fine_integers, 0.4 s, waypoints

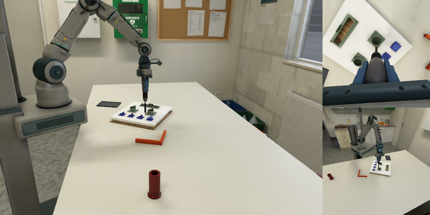R 536 -97 192, 1 0 -100, -27 -96 0, 34. Base. Camera -253 -1186 569, 60 72 -34, 77 -64 2
53568,-9666,19194,31090,-4293,166,3400,0,0,0

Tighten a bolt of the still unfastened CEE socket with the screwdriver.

53616,-9769,18977,31091,-4293,170,2439,0,1,0
